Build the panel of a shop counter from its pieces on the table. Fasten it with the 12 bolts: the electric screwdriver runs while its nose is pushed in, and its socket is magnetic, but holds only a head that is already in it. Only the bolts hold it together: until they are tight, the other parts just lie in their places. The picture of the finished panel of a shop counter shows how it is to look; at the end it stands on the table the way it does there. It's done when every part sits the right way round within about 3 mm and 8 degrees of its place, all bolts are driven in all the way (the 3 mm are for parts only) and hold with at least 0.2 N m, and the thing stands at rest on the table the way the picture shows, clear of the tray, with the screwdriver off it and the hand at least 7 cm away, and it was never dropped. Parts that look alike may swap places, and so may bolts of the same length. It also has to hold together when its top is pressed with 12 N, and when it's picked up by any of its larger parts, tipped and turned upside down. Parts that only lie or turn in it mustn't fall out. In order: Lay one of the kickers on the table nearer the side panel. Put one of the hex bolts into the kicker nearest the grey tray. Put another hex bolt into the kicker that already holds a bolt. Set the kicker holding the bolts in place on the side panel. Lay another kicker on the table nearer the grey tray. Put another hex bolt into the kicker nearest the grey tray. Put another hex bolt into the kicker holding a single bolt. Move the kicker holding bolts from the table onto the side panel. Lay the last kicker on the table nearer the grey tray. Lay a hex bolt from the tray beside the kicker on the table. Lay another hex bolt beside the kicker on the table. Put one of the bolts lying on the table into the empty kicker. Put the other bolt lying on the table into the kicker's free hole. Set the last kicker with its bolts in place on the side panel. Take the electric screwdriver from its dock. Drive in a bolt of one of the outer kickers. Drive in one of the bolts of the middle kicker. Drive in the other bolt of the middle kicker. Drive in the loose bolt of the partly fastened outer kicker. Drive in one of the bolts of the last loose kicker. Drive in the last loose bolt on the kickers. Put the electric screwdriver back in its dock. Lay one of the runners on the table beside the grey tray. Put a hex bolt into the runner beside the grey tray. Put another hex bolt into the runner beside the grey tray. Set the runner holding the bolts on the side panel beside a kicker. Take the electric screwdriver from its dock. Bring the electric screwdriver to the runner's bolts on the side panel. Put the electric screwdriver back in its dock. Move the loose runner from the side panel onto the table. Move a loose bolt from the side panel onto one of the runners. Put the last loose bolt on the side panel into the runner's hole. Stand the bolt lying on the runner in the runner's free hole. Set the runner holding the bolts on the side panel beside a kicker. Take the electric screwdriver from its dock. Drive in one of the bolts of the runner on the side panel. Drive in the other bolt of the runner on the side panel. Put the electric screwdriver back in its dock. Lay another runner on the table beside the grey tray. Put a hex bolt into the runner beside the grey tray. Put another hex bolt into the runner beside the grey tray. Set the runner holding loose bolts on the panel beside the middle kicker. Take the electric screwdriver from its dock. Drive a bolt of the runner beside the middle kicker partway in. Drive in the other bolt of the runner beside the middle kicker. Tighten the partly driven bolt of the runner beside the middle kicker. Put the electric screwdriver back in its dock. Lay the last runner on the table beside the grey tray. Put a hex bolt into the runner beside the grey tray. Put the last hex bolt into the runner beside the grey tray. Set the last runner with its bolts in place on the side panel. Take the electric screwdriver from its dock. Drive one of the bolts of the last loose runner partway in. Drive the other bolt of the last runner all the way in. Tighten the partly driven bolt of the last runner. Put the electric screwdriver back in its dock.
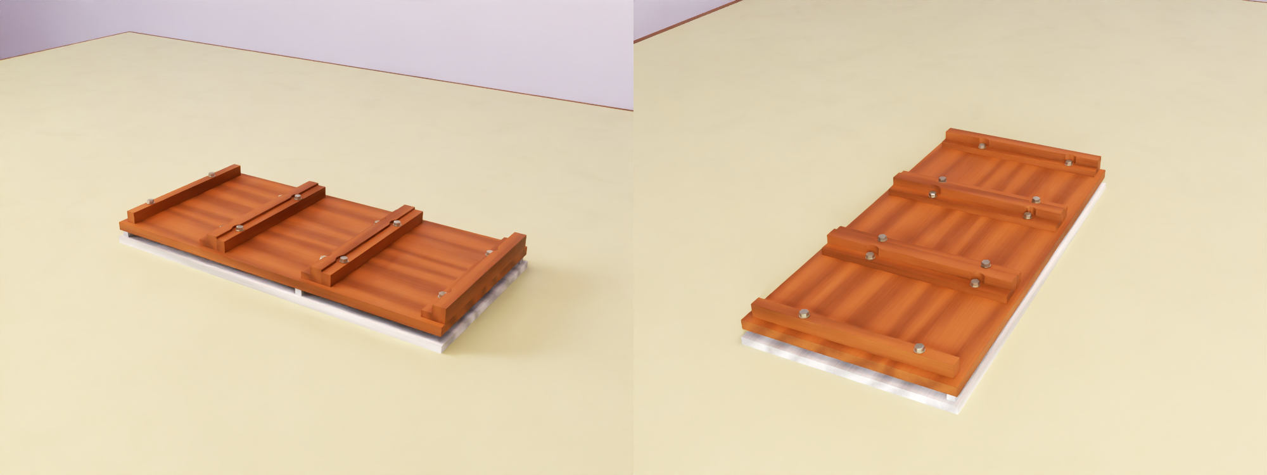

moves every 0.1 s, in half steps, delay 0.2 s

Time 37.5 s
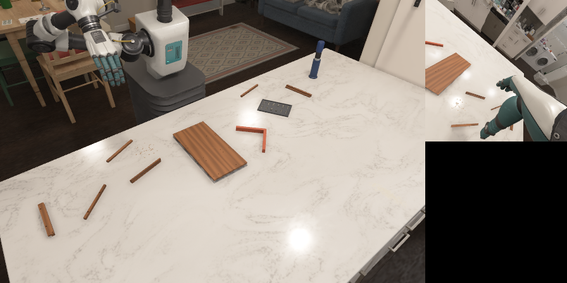C542 R416621468499600500558500419096t515488623i521606624m504606625r487607622l472604602e337610520

R504494503
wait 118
R503494501
R505496496
R508498488497498499500
R510500480495496498500
R513502472495494498500
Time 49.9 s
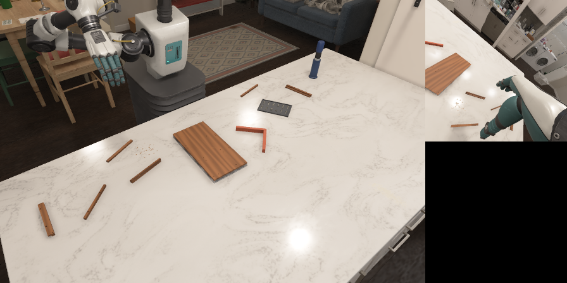C542 R416621467500600500559500419096t515488623i521606624m504606625r487607622l472604602e338610520

R514506465493494499500
R517508457492496497500
R521514450491494495500
R522518443491494495500
R525524440489494496500e527564443
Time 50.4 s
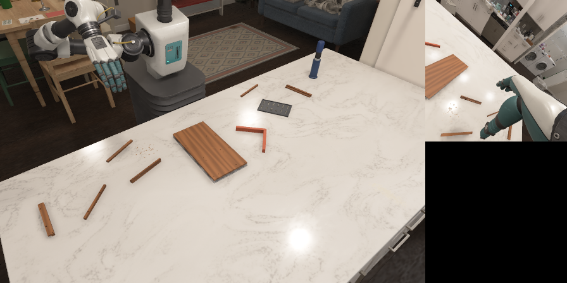C542 R419623458502600495562495422096t515488623i521606624m504606625r487607622l472604602e340619509

R526530437489496496500e531566448
R527538435489496496500e536580446
R528546432491498495500e541584450
R531554433491500495500e545590455
R530562436491502495500e547592463
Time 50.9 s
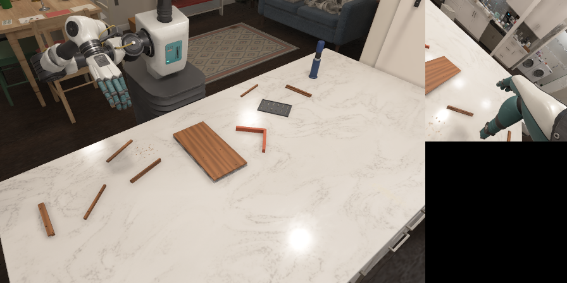C542 R424632442506599487565486425096t515488623i521606624m504606625r487607622l472604602e348636496

R529572440492502497500
R528582443495504498500
R529586449495506498500
R526594457496508500500
R524598467499508503500
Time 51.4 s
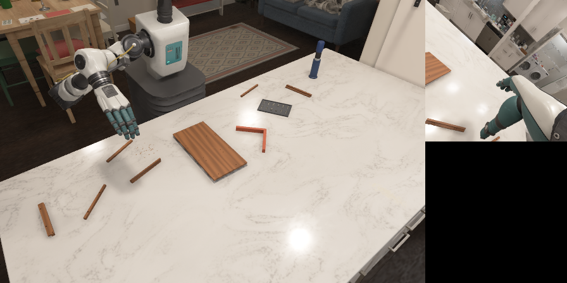C542 R432650426509598482563480425096t515488623i521606624m504606625r487607622l472604602e362661489

R524600476500508504500
R523602483502508504500
R520602491503508505500
R517594499503508507500
R518592505503508507500
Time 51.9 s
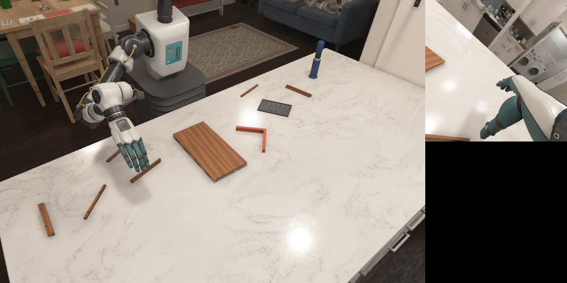C542 R437676418506598482558482421096t515488623i521606624m504606625r487607622l472604602e376682493

R518586509503508507500
R516578515503506507500
R512566516503504507500
R498498501500500500500
hold
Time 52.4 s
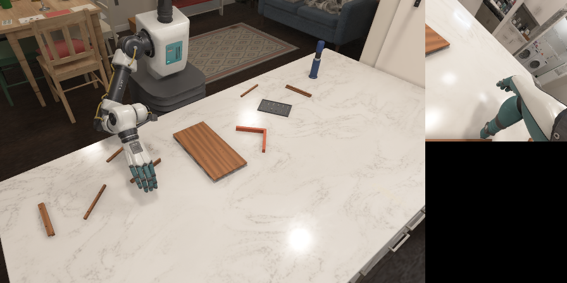C542 R440694419501599484555486417096t515488623i521606624m504606625r487607622l472604602e385694498

hold
hold
hold
hold
hold
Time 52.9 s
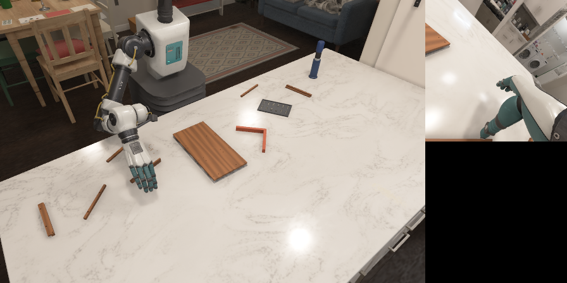C542 R440694419501599484555487417096t515488623i521606624m504606625r487607622l472604602e384694498

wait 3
Ri499500500m500492500r500498500
Ri497500500m500470494r500475500l501490505
Ri495500500m501447474r501445484l504460505
Ri495500500m502449453r502441459l507438483
Rm502471457r502463446l506449456
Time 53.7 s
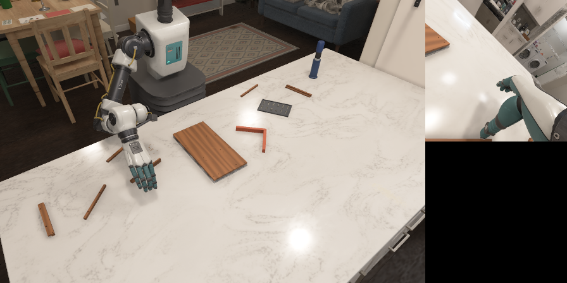C542 R440694419501599484555486417092t515488623i519606624m504585622r487590622l472598606e384694498

Rm501491476r501488463l503476456
Rm500499492r501499485l500498474
Rr500500496l500500494
Rm500500499r500500498l501500498
Rl501500498
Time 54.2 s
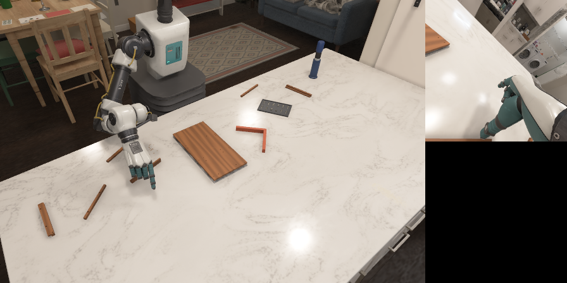C542 R440694419501599484555486417072t515488623i515605624m506544574r490540567l479538562e384694498

Rl501500498
R501494502l500501499
R501486502
R499470503e505476502
R499450503e511458508
R499434503497500499500e516442515
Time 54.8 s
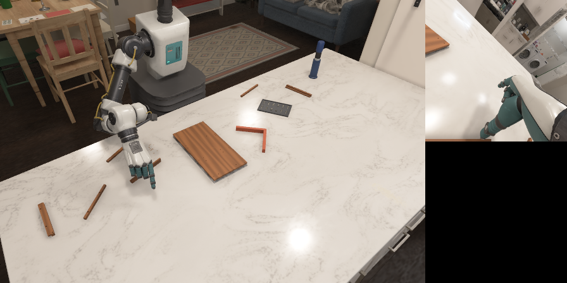C542 R440690419501599484555486417072t515488623i515605624m506544574r490540566l479539560e385692498

R500434504e519438518
R502434504e519432518
R501432502e522426519
R501436502e519424522
R501444502e517426523
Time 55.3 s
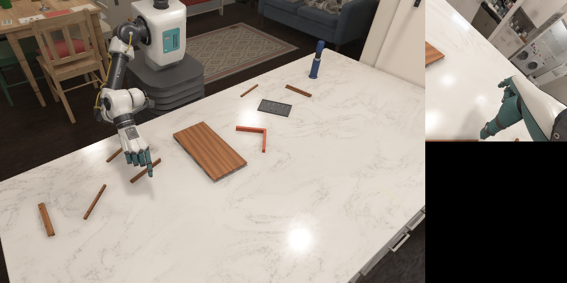C542 R440676419501599483555485417072t515488623i515605624m506544574r490540566l479539560e389678499

R501458502501500502500e514434525
R501476502e511450524
Re505468520
hold
hold
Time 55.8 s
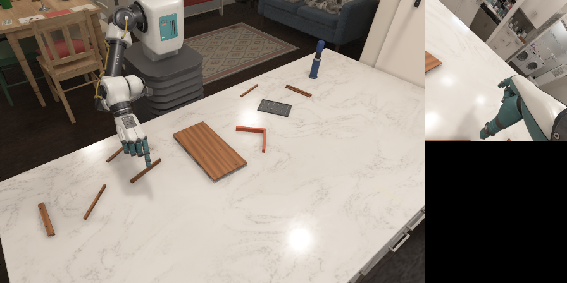C542 R440667419501599484555486417072t515488623i515605624m506544574r490540566l479539560e392667502

hold
hold
hold
R500494504
hold
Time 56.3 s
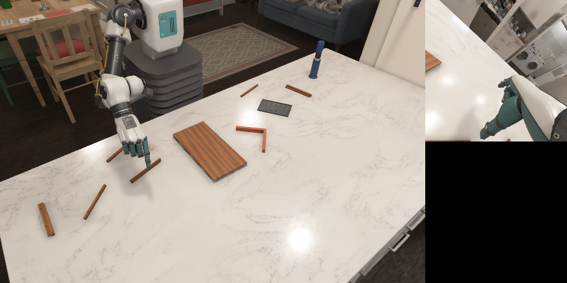C542 R440668419501599484555486417072t515488623i515605624m506544574r490540566l479539560e392667503

hold
hold
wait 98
R500498504t500506502i500488502
R498504510t500512501i500483498
R496512520503502501500i500485496
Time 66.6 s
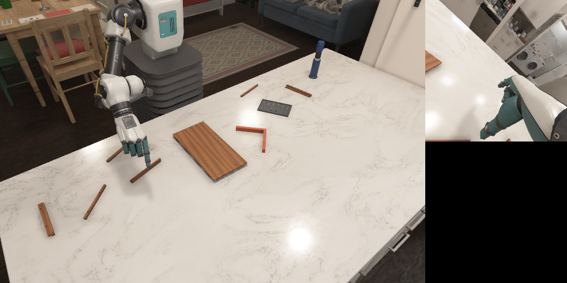C542 R440668419501599484555486417069t515489623i515602624m506544574r490540566l479539560e391667503

R490526536507504501500t500511499i500487486
R483542550509504500500t500509495i501488485
R478556561509504500500t500511488i501489488
R476564566511504499500t501511484i502490496
R476568573512506501500t501510487
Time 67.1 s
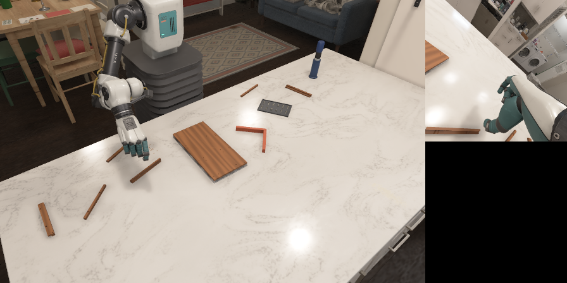C542 R436676428500599489553491415037t516508620i516576608m506544574r490540566l479539560e383670510

R477566575512506501500t501511493i501495500
R477558570511506499500t500511498i500496500
R480548560509504500500t500504499
R485534544507502501500i500498500
R492522530504502500500t500499500
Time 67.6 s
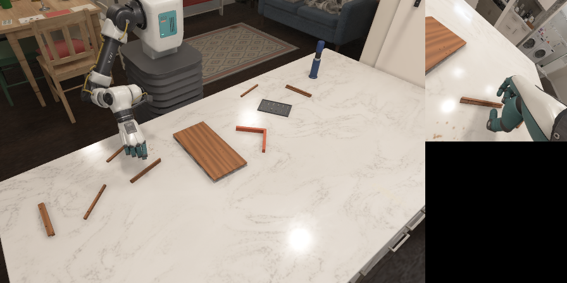C542 R430692445499600498548498413016t517524607i517568608m506544574r490540566l479539560e368672523

R498510514t500503500
Rt501504500
Rt500502499i500497499l500500499
R501496502t501504498i501494497m500500498r500500498l500500497
Rt500506498i501492497m500500497r500500497l501500497
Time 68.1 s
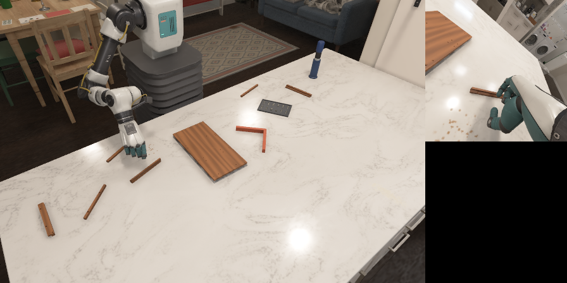C542 R429695448499600500548500412013t517526606i517566608m506544574r490540566l478539560e365673526

Rt500500501i499502501m500500501r500500501l500500501
Ri499505502m500500502r500500502l500500502
hold
Rt500499500
B498503502
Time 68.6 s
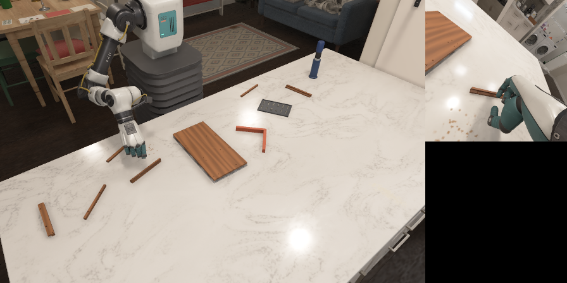C542 R429695448499600500548500412013t517527606i517566608m506544574r490540566l478539560e365672525

B496509504
B492516507
B489523510
B486529513
B484534515
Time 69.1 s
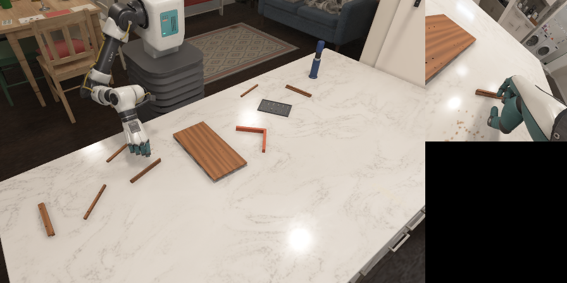C542 R435695454499600500549500413013t517527606i517567608m506544574r490540566l478539560e370673530

B481539518
B478544520
B476548522
B475551524
B472555526
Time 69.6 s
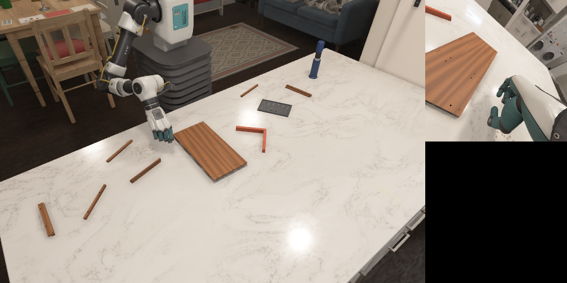C542 R455695476499600500555500417013t517527606i517567608m506544574r490540566l478539560e385673547

B472557526
B470560527
B471559527
B470559527
B470559527
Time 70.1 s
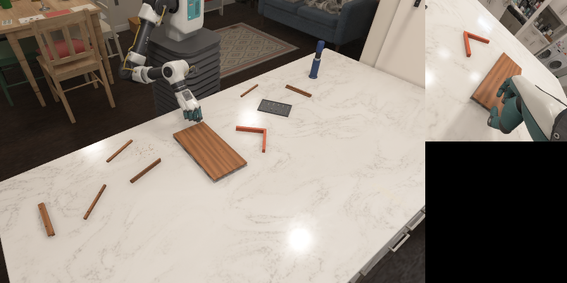C542 R481695509499600500563500422013t517527606i517567608m506544574r490540566l478539560e404672573

B471557526
B473555525
B474553524
B475550523
B477546521
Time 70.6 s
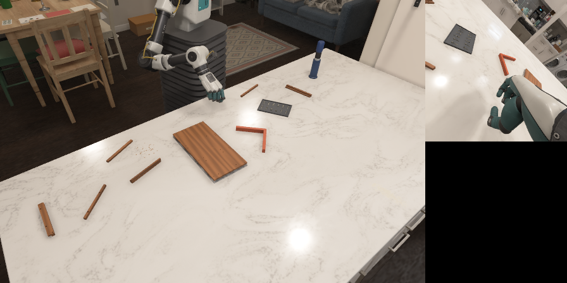C542 R503695543499600499570500429013t517527606i517567608m506544574r490540566l478539560e420672600

B480541519
B482537517
B485531514
B488525511
B491519508
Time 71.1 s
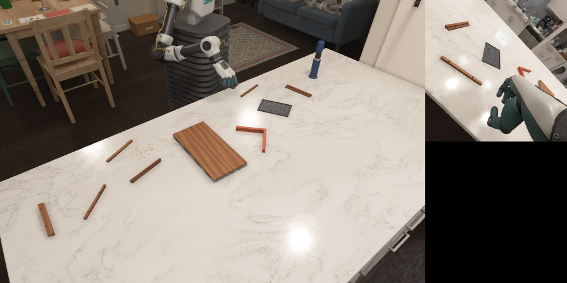C542 R516695569499600499575500433013t517527606i517567608m506544574r490540566l478539560e430672620

B494512506
B497506503
hold
hold
hold
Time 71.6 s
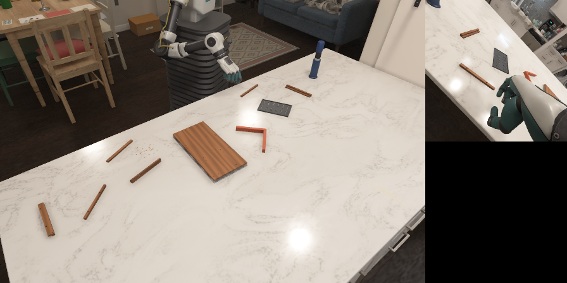C542 R520695576499600500576500435013t517527606i517567608m506544574r490540566l478539560e432672625

hold
hold
hold
hold
hold
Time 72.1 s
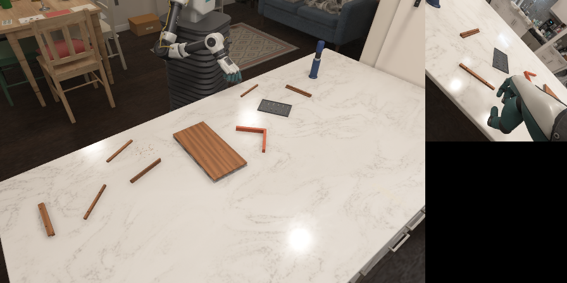C542 R520695576499600500576500435013t517527606i517567608m506544574r490540566l478539560e433672626

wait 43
Rt500504500i500496500
R510500502t500502499i500498499r500500499l501500499
R522506505499502498500t501504499i501496499m500500497r500500497l501500497
R546516505496504495500t501503499i501497499
R564526505495506494500m500500497r500500497l501500497
R583534508495508494500t500502500i500498500m500500497r500500497l501500498
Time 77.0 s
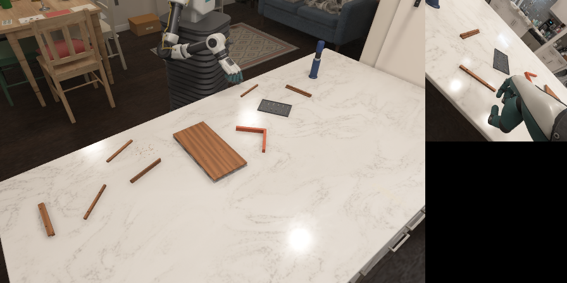C542 R524697576501600499575499434007t518531605i518563607m506544571r490540564l479539557e440677630

R587538508495508494500t500502500i500498500m500500497r500500497l500500498
R574538507493506494500t500502500m500500497r500500497l500500498
R553534504494504496500t500498501i500501501m500499504r500501504l500500504
R529526504496504497500i499502501m500500506
R514520502
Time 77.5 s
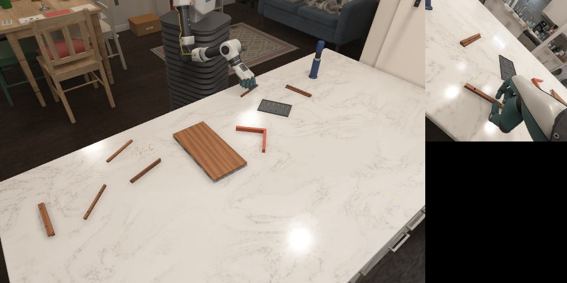C542 R542706577505600495571493430003t518534605i518561607m506543569r490540561l479539555e464686645

R504512503r500500502l500500502
R502504504
Rm500500501
hold
Rt500504501i501495500
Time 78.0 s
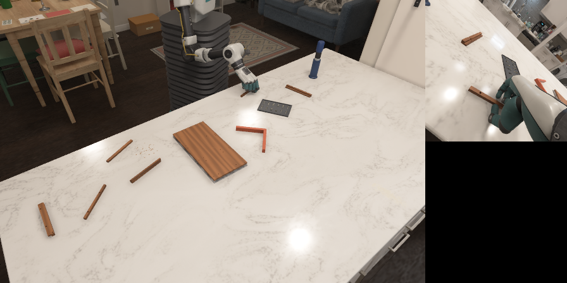C542 R544710578506600494570492429006t518532606i518563608m506543574r490540566l479539560e466686647

hold
Rt500504500i501495500
Ri500495500
Ri500495500
Rt500497500i500499499
Rt500500499i500498498m500500499r500500499l500500499
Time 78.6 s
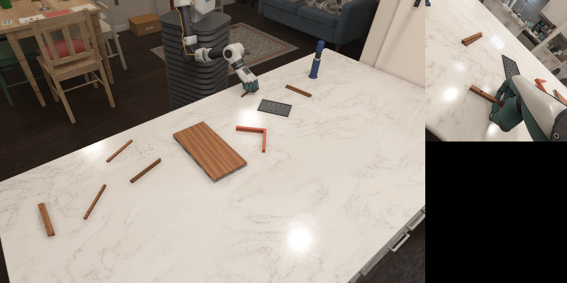C542 R544710578506600494570492429000t518536606i518557608m506543574r490540566l479539560e466686647

Rt501502499i501497498m500500497r500500497l501500497
Ri500498499
Rt500503499i500497499m500500497r500500497l501500497
Rt500504499m500500497r500500497l500500498
Rm500500497l500500498
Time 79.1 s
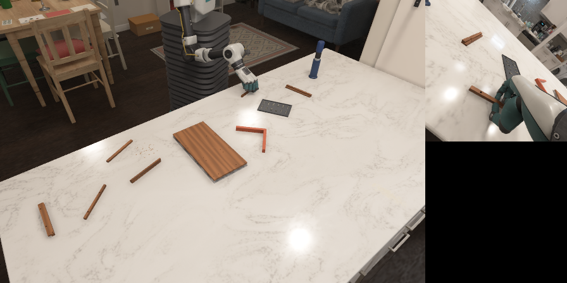C542 R544710578506600494570492429000t518535606i519555607m506543572r490540563l479539557e466686647

Ri501497499m500500497r500500497l500500498
Ri501496499m500500497l500501498
Rm500500497r500501498
Ri500496498l500501499
Rm500501498r500501499l500501499
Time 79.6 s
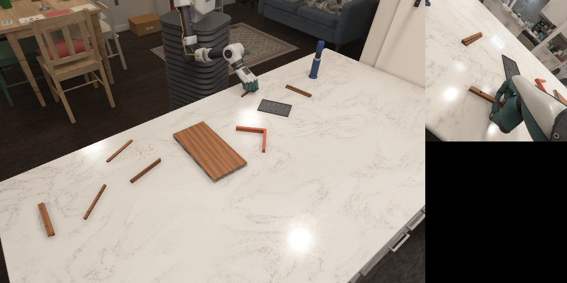C542 R544710578506600494570492429000t518536606i519555608m506543567r490540559l479540554e466686647

Rr499501499l500501499
hold
Rr500501499
Rr500501499
hold
R497494504
R497490504
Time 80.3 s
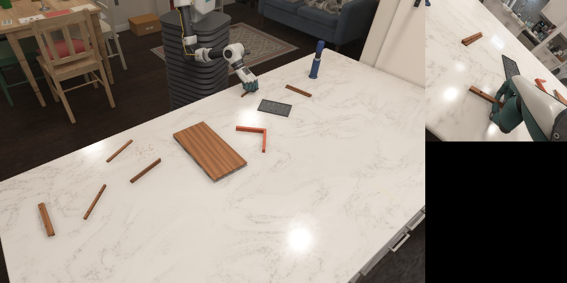C542 R544710578506600494570492429000t518536606i519555608m506544564r490542557l478541552e466686647

R497482504
R499476503
R501468502
R501468502
R501474502
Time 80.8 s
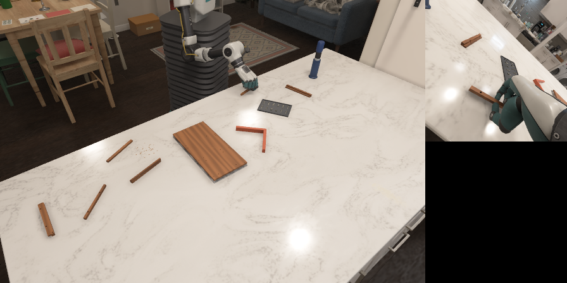C542 R544706578506600494570492429000t518536606i519555608m506544564r490542557l478541552e466686646

R501484502
hold
hold
R499496503
hold
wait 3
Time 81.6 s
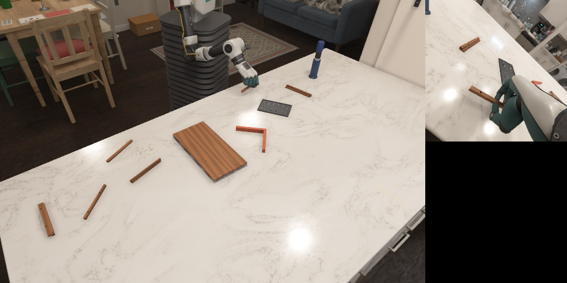C542 R544703578506600494570492429000t518536606i519555608m506544564r490542557l478541552e467686645

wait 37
R498496501500498500500
R497494499500494500500
R494494496500486500500
R490494493500478500500
R487494491499472498500
R486494489499466498500
R483494488499462498500
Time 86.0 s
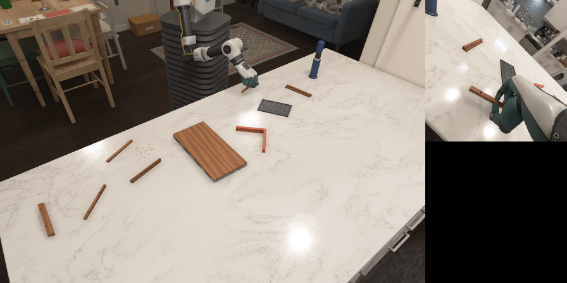C542 R543703577506600495578492437000t518536606i519555608m506544564r490542557l478541552e461684640

R483494488500460500500
R482496489500460500500
R482494489502460499500
R482494489502460499500
R483494488501462497500
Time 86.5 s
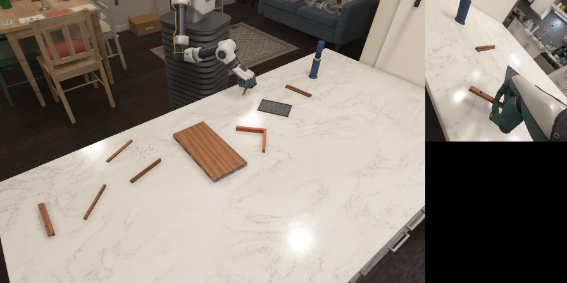C542 R539702573508600497594491466000t518536606i519555608m506544564r490542557l478541552e450677626

R485494487499462498500
R483496488500462500500
R483494488500460500500
R481494487502460499500
R482494486502462499500
